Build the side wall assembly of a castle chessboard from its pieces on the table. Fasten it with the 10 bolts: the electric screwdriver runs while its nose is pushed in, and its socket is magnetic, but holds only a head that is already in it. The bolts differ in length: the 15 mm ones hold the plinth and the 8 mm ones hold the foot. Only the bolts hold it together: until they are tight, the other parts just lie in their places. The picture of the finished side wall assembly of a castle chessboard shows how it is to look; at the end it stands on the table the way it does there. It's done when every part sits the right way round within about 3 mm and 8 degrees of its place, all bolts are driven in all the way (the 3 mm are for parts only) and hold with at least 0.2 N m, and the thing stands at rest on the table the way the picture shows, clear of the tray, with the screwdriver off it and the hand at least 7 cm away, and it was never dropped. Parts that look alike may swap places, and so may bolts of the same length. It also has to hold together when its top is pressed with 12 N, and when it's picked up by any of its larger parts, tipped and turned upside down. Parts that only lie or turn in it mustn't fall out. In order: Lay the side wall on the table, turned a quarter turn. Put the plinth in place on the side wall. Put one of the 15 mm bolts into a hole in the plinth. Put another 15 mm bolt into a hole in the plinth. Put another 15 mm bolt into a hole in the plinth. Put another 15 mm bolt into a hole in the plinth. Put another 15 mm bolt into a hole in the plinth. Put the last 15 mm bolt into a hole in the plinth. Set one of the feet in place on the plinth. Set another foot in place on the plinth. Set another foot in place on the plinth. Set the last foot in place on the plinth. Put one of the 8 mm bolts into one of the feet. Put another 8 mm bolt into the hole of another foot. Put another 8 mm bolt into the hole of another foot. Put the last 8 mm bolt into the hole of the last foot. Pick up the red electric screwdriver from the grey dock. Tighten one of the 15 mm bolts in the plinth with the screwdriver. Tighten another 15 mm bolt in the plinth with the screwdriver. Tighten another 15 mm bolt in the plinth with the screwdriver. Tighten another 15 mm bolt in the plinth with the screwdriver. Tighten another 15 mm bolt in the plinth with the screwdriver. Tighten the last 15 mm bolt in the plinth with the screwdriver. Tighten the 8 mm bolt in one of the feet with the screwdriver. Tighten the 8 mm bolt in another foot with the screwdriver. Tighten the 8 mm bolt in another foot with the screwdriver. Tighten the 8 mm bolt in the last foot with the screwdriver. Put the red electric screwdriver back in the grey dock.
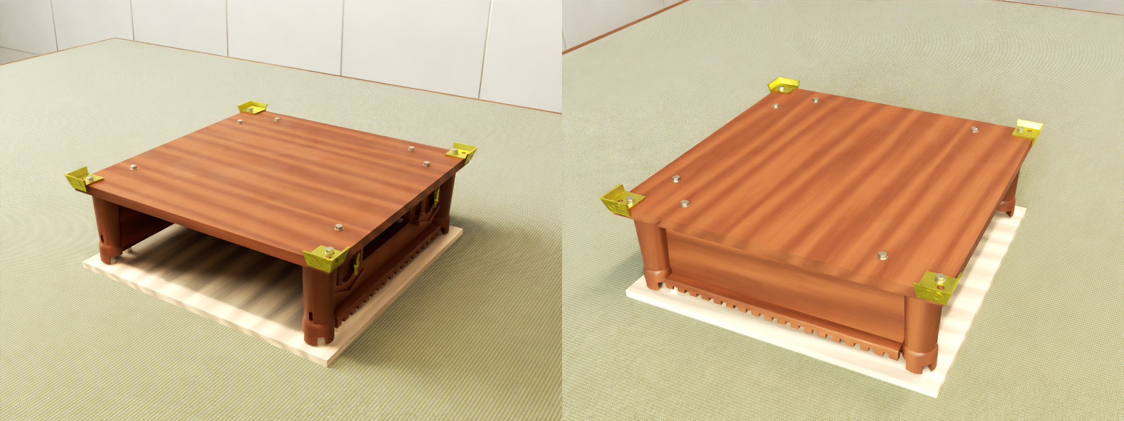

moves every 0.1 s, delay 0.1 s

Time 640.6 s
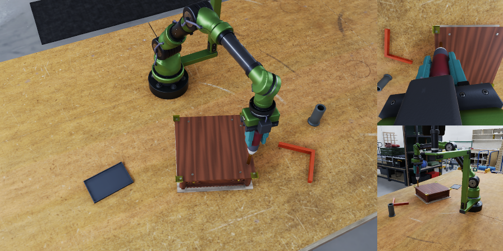C554 R550712391503599488403500476033e506654463

R500503500
hold
R500504500
hold
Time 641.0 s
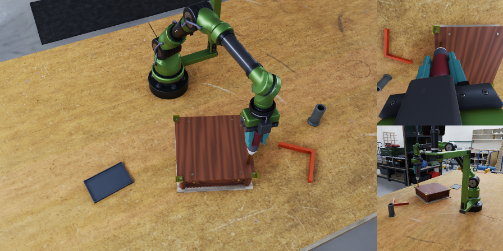C554 R550713391503599489403500476033e506654463

hold
hold
hold
R500504500
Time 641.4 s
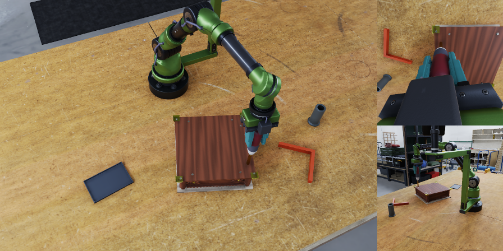C554 R550713391503599489403500476033e506654463

hold
hold
hold
hold
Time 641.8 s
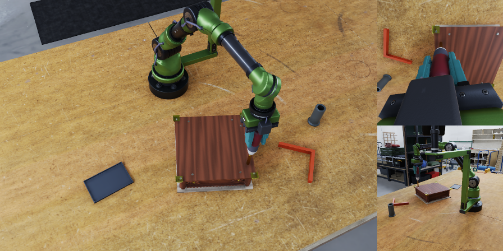C554 R550713391502599489403500476033e506654463

R500504500
hold
hold
hold
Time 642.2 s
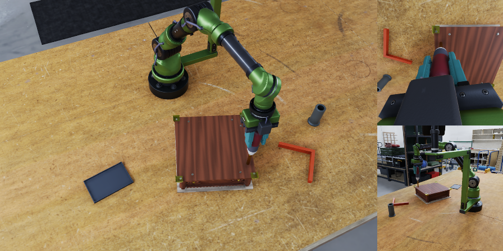C554 R550713391502599489403500476033e506654463

hold
hold
R500504500
hold
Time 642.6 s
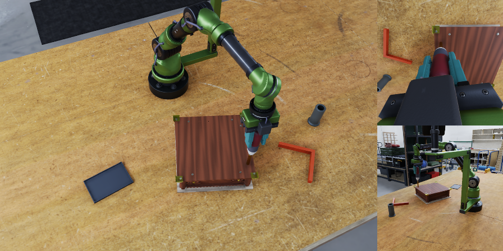C554 R550714391502599489403500476033e506654463

hold
hold
hold
hold
